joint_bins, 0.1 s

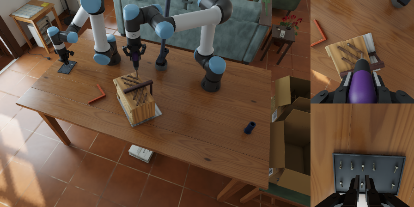R joints -78 -3 143 140 90 3, 257 -720 49, 0 0 -100, 99 15 0, 10. L joints 44 7 79 86 90 74, 360 -49 376, 0 0 -100, -50 87 0, 35. Camera 1204 375 1169, -57 -20 -80, -34 94 0

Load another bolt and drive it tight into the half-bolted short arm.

128 128 128 128 128 128 30 128 128 129 129 128 128 77
